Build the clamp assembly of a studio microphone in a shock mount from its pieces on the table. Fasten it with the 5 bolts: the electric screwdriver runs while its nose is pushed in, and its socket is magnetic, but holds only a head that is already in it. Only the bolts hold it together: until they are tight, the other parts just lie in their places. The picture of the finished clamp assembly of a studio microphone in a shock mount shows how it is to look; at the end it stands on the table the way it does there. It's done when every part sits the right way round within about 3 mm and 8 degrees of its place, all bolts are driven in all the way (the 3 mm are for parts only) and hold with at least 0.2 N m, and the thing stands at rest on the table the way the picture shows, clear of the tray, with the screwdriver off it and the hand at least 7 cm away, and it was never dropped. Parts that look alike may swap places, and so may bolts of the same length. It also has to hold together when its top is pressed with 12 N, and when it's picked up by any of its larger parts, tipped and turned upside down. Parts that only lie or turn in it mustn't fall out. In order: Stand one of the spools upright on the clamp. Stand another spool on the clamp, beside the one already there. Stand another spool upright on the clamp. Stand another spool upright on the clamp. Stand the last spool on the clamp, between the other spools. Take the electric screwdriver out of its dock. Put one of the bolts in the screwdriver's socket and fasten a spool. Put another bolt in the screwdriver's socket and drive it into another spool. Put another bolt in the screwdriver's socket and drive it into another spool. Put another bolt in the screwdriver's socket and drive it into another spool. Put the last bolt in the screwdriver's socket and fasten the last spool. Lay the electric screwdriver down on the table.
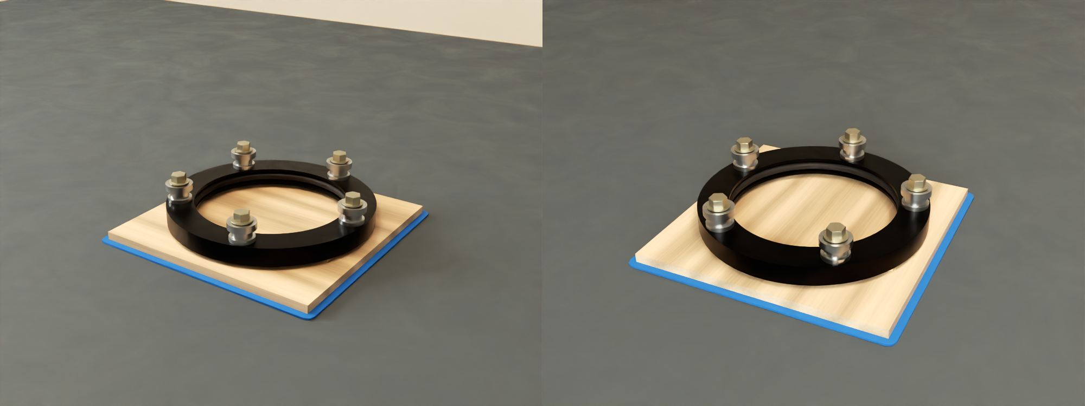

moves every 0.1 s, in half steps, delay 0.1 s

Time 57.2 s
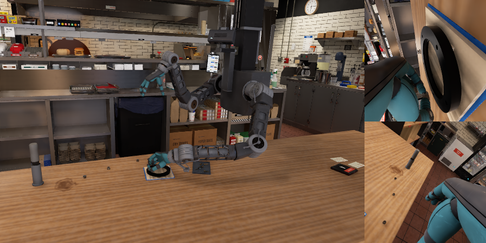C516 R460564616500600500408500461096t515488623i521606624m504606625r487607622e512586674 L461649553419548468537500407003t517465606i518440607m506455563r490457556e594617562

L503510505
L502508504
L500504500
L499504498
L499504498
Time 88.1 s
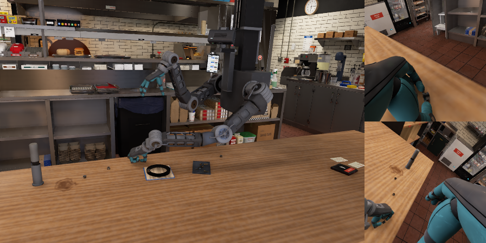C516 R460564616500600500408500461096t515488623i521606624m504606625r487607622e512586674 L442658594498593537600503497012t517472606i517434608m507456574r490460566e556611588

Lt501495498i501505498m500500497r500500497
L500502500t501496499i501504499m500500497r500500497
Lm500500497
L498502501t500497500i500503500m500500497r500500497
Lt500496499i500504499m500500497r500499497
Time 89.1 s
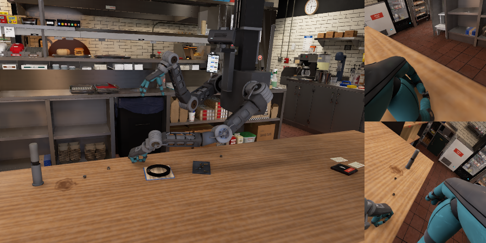C516 R460564616500600500408500461096t515488623i521606624m504606625r487607622e512586674 L442658594498593537600503497003t518466605i518440607m507456563r490458557e555611588

hold
Le498502510
hold
hold
hold
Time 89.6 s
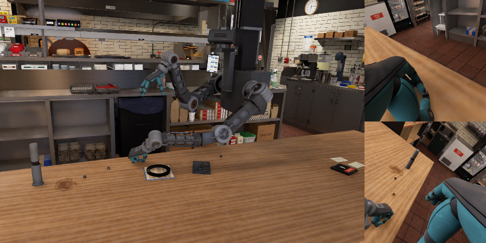C516 R460564616500600500408500461096t515488623i521606624m504606625r487607622e512586674 L442658594498593537600503497003t518466605i518440607m507455563r490457556e555611589

hold
hold
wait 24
L501498502
L503492501
L504484498495502503500
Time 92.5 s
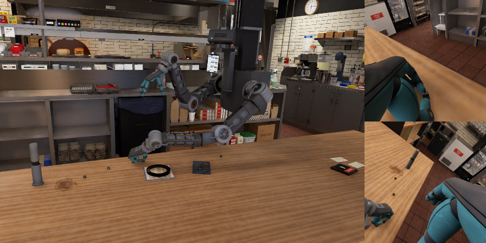C516 R460564616500600500408500461096t515488623i521606624m504606625r487607622e512586674 L442658594498593537600503497003t517466605i518440607m507455563r490457556e555611589

L506474495488504503500
L508472489481508507500
L511474486476510510500e522510476
L515478486471510510500e527506465
L516480488469512510500
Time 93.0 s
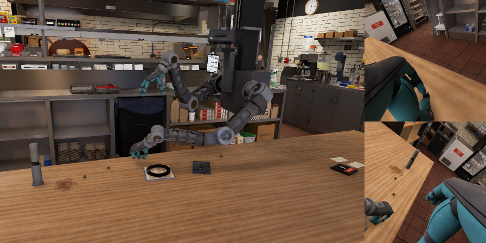C516 R460564616500600500408500461096t515488623i521606624m504606625r487607622e512586674 L444652591495597525599507491003t517466606i518440607m507455563r490457556e559613586

L515484486469512510500
L515486486468512511500
L519490484468512511500i501506497e529516486
L521492483469512510500
L521492483469510510500
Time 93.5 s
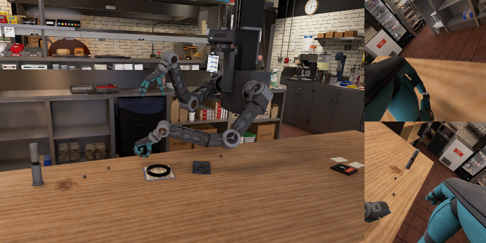C516 R460564616500600500408500461096t515488623i521606624m504606625r487607622e512586674 L449648586485599493596513475003t518466606i518440607m507455563r490457556e568617579

L518492482468510511500
L517494485468512511500
L517496485469512510500
L516498483469512510500
L515498481469512510500
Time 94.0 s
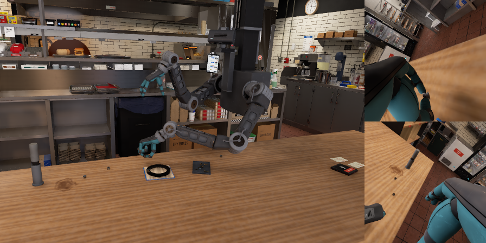C516 R460564616500600500408500461096t515488623i521606624m504606625r487607622e512586674 L453646581474591469592514463003t518466606i518440607m507455563r490457556e575618574

L515500481468512511500
L517504481468510511500
L518504482469510510500
L518506482469512510500
L517510481468512511500
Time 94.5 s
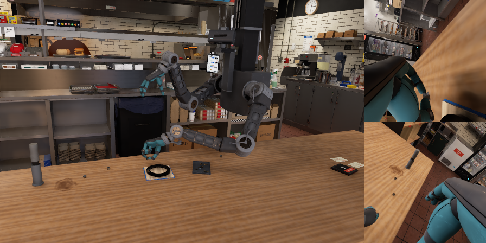C516 R460564616500600500408500461096t515488623i521606624m504606625r487607622e512586674 L457645575461575447586510450003t518466606i518440607m507455563r490457556e584620570

L518514482468512511500
L517514485471510510500
L515514486473510509500
L510512488479508508500
L507508492487504506500
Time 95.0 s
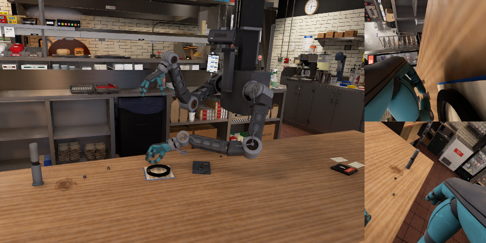C516 R460564616500600500408500461096t515488623i521606624m504606625r487607622e512586674 L461648570448554434579502439003t518466606i518440607m507455563r490457556e592621567

hold
L499502498498500501500
L499500498
hold
hold
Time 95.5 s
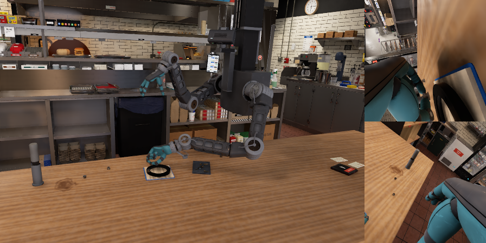C516 R460564616500600500408500461096t515488623i521606624m504606625r487607622e512586674 L462649569445548432578500437003t518466606i518440607m507455563r490457556e594622567

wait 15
L502502499
L503506501
L502508499
L502508499
L502506499
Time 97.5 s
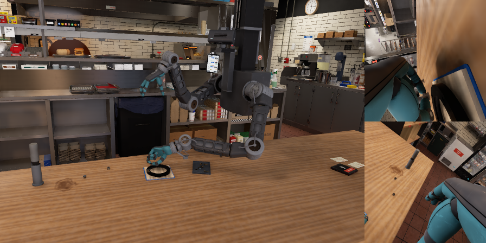C516 R460564616500600500408500461096t515488623i521606624m504606625r487607622e512586674 L462650568445548432578500437003t518466606i518440607m507455563r490457556e595622568

L500506500
L500506500
L500506500
L500500500
hold
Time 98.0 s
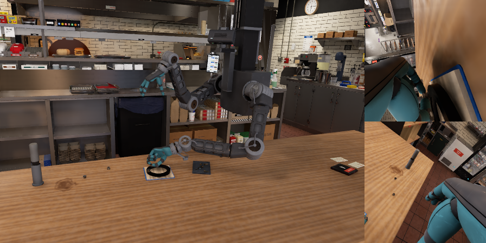C516 R460564616500600500408500461096t515488623i521606624m504606625r487607622e512586674 L462651568445548432578500437003t517466606i518440607m507455563r490457556e595622568

hold
hold
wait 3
Lt500497499i501504498
Lt500499500i500501500
Lt500502500i500498500
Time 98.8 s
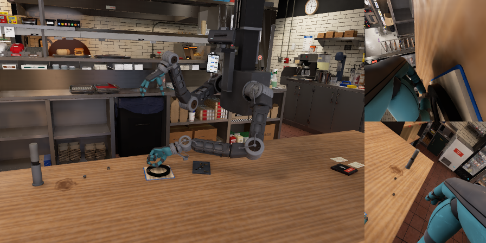C516 R460564616500600500408500461096t515488623i521606624m504606625r487607622e512586674 L462651568445548432578500437003t517466606i518440607m507455563r490457556e595622568

Lt500504501i499496500
Lt500505501i499495500
Lt500504500m500500501r500500501
Lm500501505r500502505
Li500499500m500500506r500503506
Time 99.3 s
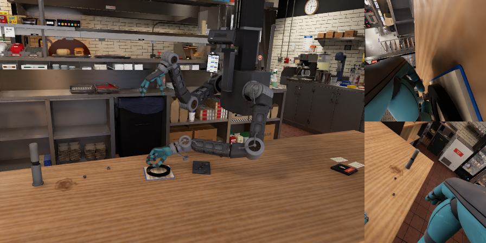C516 R460564616500600500408500461096t515488623i521606624m504606625r487607622e512586674 L462651568445548432578500437012t517472606i517435607m507455563r490457557e595622568

Lt500501500m500500506r500502507
Lm500500506
Lr500500503
Lm499501503r500500502
hold
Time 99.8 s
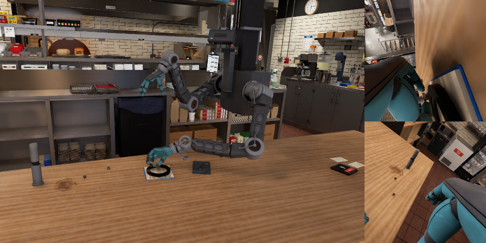C516 R460564616500600500408500461096t515488623i521606624m504606625r487607622e512586674 L462651568445548432578500437013t517473606i518434607m507456572r490460565e595622568

Lm500500501
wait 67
L500498500
L500494500
L500486500
L498476501
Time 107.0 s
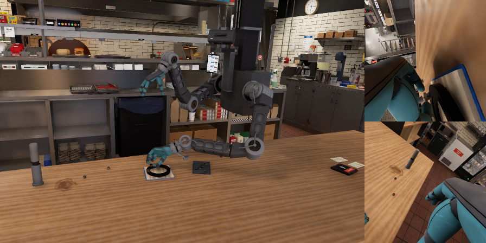C516 R460564616500600500408500461096t515488623i521606624m504606625r487607622e512586674 L462649568445548432578500437012t517473606i518434607m506456574r490460566e595622568

L498468501
L501466502
L501470502
L500478500
L500488500
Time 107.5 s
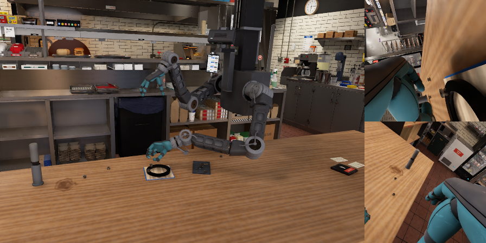C516 R460564616500600500408500461096t515488623i521606624m504606625r487607622e512586674 L462642569445548432578500437012t517473606i518434607m506456574r490460566e594620565

hold
L500498500
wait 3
B500501499
B500504493
B500509485
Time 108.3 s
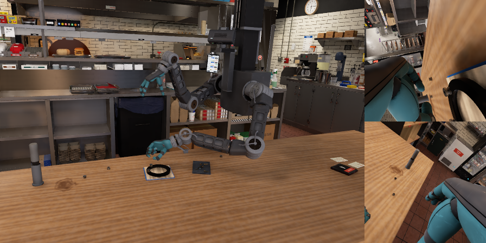C516 R460564616500600500408500461096t515488623i521606624m504606625r487607622e512586674 L462641569445548432578500437012t517473606i518434607m506456574r490460566e594619565

B500514477
B500519470
B499524462
B498528454
B498533448
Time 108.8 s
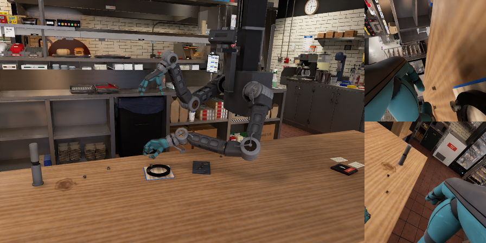C516 R458564623500600500404500472096t515488623i521606624m504606625r487607622e517586674 L455641576438548438570500429012t517473606i518434607m506456574r490460566e584620555

B496538442
B493542436
B490546431
B487549427
B483552424
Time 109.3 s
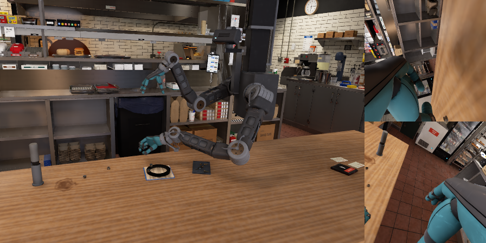C516 R459564635500600500400500493096t515488623i521606624m504606625r487607622e526586673 L446641590426548453554500416012t517473606i518434607m506456574r490460566e570620544

B479553421
B476553419
B472552418
B468551418
B466549418
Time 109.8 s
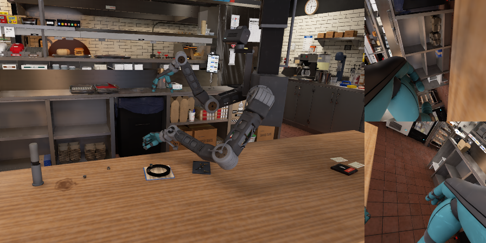C516 R474564651500600500403500523096t515488623i521606624m504606625r487607622e549586668 L447641612415548477526500404012t517473606i518434607m506456574r490460566e552620531

B464545419
B462541421
B462537425
B463532429
B464527433
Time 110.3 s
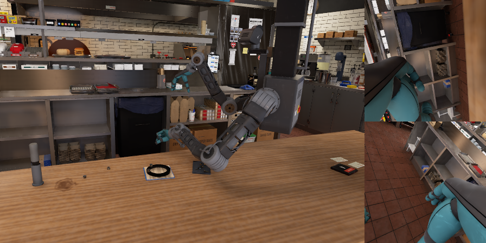C516 R501564665500600500414500551096t515488623i521606624m504606625r487607622e578586658 L464641635413548503496500400012t517473606i518434607m506456574r490460566e539620527

B466523438
B469519443
B472515450
B475512457
B480509464
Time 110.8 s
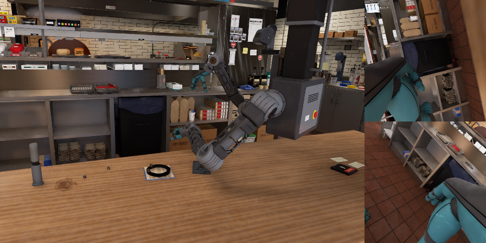C516 R530564672500600500428500569096t515488623i521606624m504606625r487607622e603586648 L487641652416548523473500404012t517473606i518434607m506456574r490460566e535620530

B485506472
B489504480
B493503488
hold
hold
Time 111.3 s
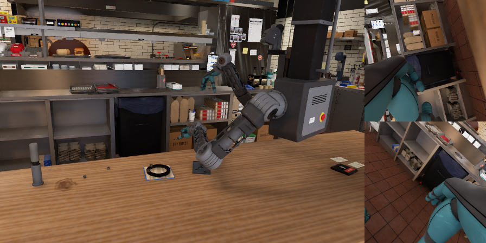C516 R543564675500600500435500576096t515488623i521606624m504606625r487607622e613586643 L499641659418548531464500407012t517473606i518434607m506456574r490460566e535620532

hold
hold
hold
hold
hold
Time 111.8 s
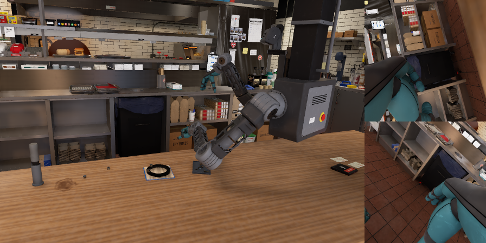C516 R543564675500600500435500576096t515488623i521606624m504606625r487607622e613586643 L498641659418548532464500407012t517473606i518434607m506456574r490460566e535619532

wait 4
Lt500501500i500499500
L505500497497502499500
L512500492496504495500
L520502486491508491500
L531504481485514487500
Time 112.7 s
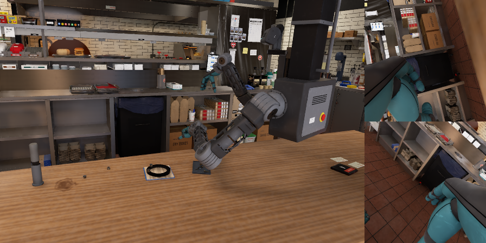C516 R543564675500600500435500576096t515488623i521606624m504606625r487607622e613586643 L500641658420551532462499408014t517474606i518433607m506456574r490460566e534619531

L540504476479518484500
L546506475477518480500
L549506476477520480500
L548506475477520480500
L545504474477520480500
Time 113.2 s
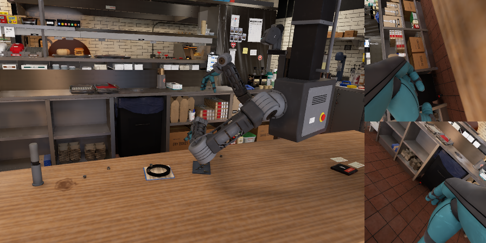C516 R543564675500600500435500576096t515488623i521606624m504606625r487607622e613586643 L513643651435569533446489417014t517474606i518433607m506456574r490460566e526610527

L545504474476520478500
L545506474476520478500
L546508475477520480500
L546508475475520481500
L543506475475520481500
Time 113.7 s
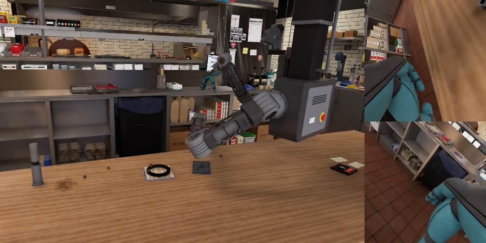C516 R543564675500600500435500576096t515488623i521606624m504606625r487607622e613586643 L526646644455585526429483432014t517474606i518433607m506456574r490460566e522605527

L543508475477518480500
L544510476476518478500
L546508475476520478500
L546504475477520480500
L546504475477520480500
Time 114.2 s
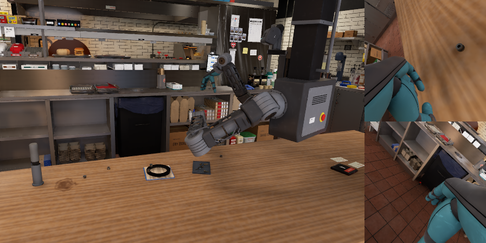C516 R543564675500600500435500576096t515488623i521606624m504606625r487607622e613586643 L539648636476596512415485450014t517474606i518433607m506456574r490460566e521604532

L547506477477520480500
L545506478475518481500
L545506478475518481500
L545508478477520480500
L545510478478520482500
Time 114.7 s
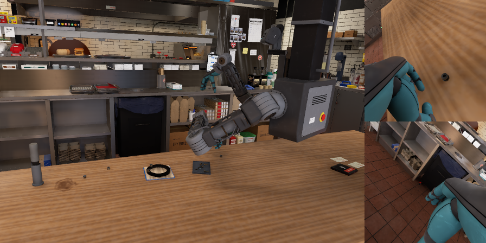C516 R543564675500600500435500576096t515488623i521606624m504606625r487607622e613586643 L552650629495600493405493469014t517474606i518433607m506456574r490460566e523605539

L543510479479518484500
L540508481481516483500
L528506484485512487500
L519504489489508492500
L509502496
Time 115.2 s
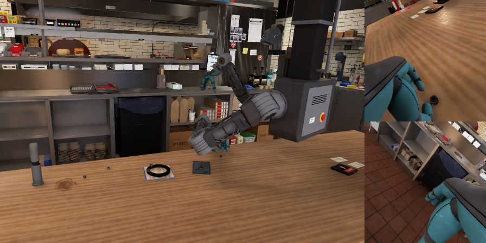C516 R543564675500600500435500576096t515488623i521606624m504606625r487607622e613586643 L563652623506597476401502484014t517474606i518433607m506456574r490460566e526608546

hold
L500500500500500500500
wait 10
L502502499
L501504497
L502506495
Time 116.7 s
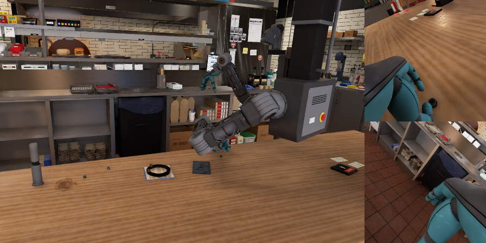C516 R543564675500600500435500576096t515488623i521606624m504606625r487607622e613586643 L564652623507597475401503485014t517474606i518433607m506456574r490460566e527609547

L502508495
L501508493
L499506494
L500506496
L500508496
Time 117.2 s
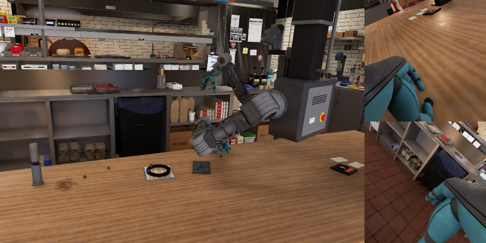C516 R543564675500600500435500576096t515488623i521606624m504606625r487607622e613586643 L564654621507597475401503485014t517474606i518433607m506456574r490460566e527609545

L499510498
L500512500
L500500500
L500494500
hold
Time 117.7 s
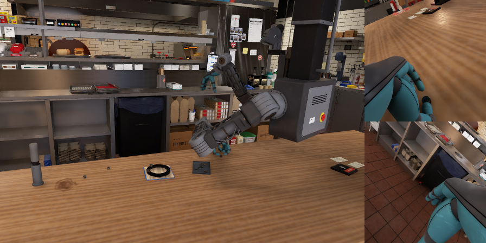C516 R543564675500600500435500576096t515488623i521606624m504606625r487607622e613586643 L564655621507597475401503485014t517474606i518433607m506456574r490460566e527610544

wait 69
L500502500
L500504500
L499508498
L499508498
L500508500
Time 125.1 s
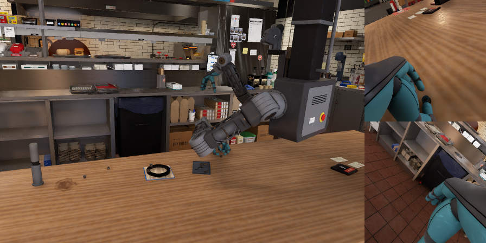C516 R543564675500600500435500576096t515488623i521606624m504606625r487607622e613586643 L564656621507597475401503485014t517474606i518433607m506456574r490460566e527610544

L501508502
L502508499
L501506497
L499504498
L498504501
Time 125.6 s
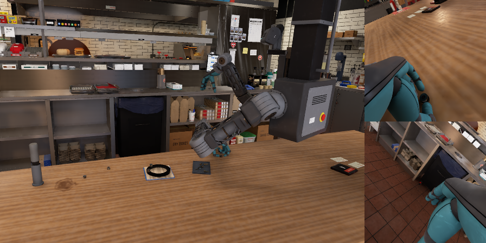C516 R543564675500600500435500576096t515488623i521606624m504606625r487607622e613586643 L564658620507597475401503485014t517474606i518433607m506456574r490460566e528610544

L500500500
hold
L500500500
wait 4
Lt500497500i500503500
Lt500495500i500505500
hold
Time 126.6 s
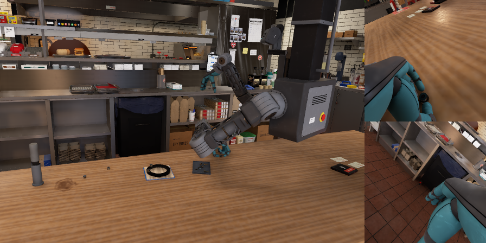C516 R543564675500600500435500576096t515488623i521606624m504606625r487607622e613586643 L564658620507597475401503485013t518473606i518434607m506456574r490460566e528610544

Li501505500
Lt500498500i501505500
Li501505500
Lt500498500i500505500
Lt500500499i500501499
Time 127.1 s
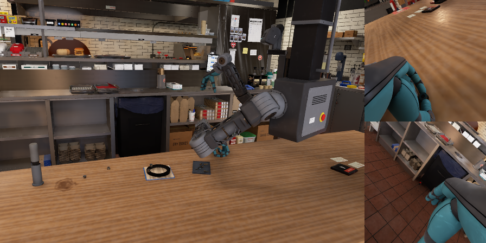C516 R543564675500600500435500576096t515488623i521606624m504606625r487607622e613586643 L564658620507597475401503485004t518468606i519441608m506456574r490460566e528610544

Lt500498498i500503498m500500498r500500498
Lt500495497i501505496m500500497r500500497
L500502500i501505497m500500497r500500497
Lt500494498i501507497m500500497r500500497
L500502500m500500497r500500497
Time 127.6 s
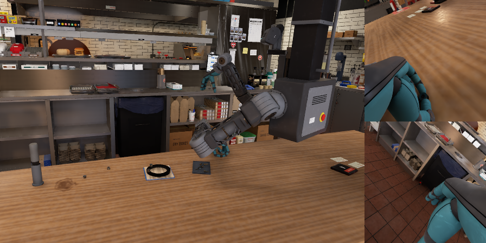C516 R543564675500600500435500576096t515488623i521606624m504606625r487607622e613586643 L564658620507597475401503485004t518467606i518441608m507456571r490460563e528610544

Lm500500497r500500497
Lm500500497r500499497
Lm500500497r500499497
Lm500500497
Lm500500497r500499498
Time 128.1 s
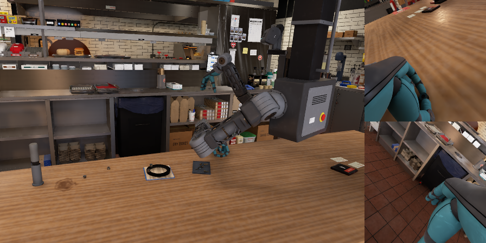C516 R543564675500600500435500576096t515488623i521606624m504606625r487607622e613586643 L564658620507597475401503485004t518467606i518441608m507456567r490459558e528610544

hold
Lm500499498r500499499e522524500
L500502500r500499499
L502500499
L502496499503500501500
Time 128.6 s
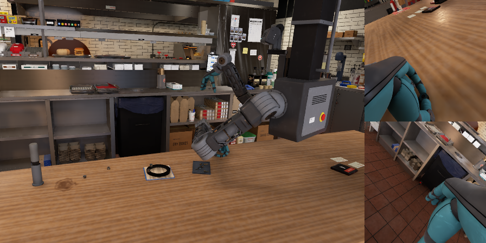C516 R543564675500600500435500576096t515488623i521606624m504606625r487607622e613586643 L564658620507597475401503485004t518467607i518441608m507455563r490458556e530613544

L501490497507500501500
L499486498514500502500
L497488499524500504500
L497490499529500504500
L499492498531500505500
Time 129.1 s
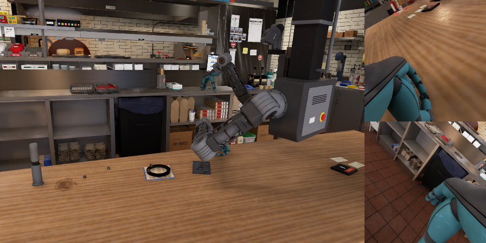C516 R543564675500600500435500576096t515488623i521606624m504606625r487607622e613586643 L564656621505599486401503485004t518467607i518441608m507455563r490457556e529613539

L500494500534500506500
L502496499535500503500
L501500497535500503500
L501500497536500505500
L501500497534500506500
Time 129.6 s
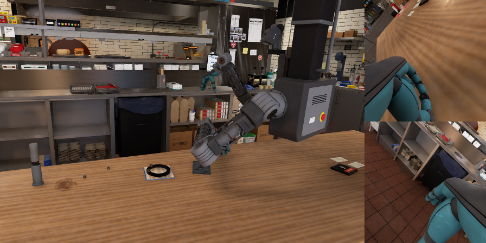C516 R543564675500600500435500576096t515488623i521606624m504606625r487607622e613586643 L563655622501598517401504486004t518467607i518441608m507455563r490457556e529613525

L500500500534500506500
L500500500536500505500
L501500497536500505500
L501500497534500506500
L501500497534500506500
